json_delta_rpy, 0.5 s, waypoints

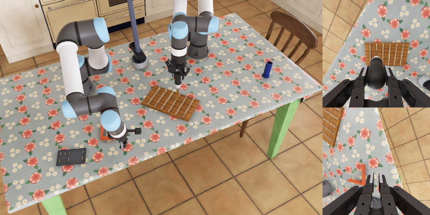R 686 -346 934, -28 24 -93, 88 -32 -35, 10. L 510 26 1054, 1 0 -100, -79 -62 -1, 36. Camera 1603 -565 2151, -62 28 -73, 42 91 -1

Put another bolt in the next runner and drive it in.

{"right": {"position": {"x": -47.8, "y": -124.1, "z": -34.4}, "rotation": {"roll": -10.3, "pitch": -4.3, "yaw": -32.7}}, "left": {"position": {"x": -0.1, "y": 0.0, "z": 1.1}, "rotation": {"roll": 0.1, "pitch": -0.1, "yaw": 0.0}, "grip": 0.31}}
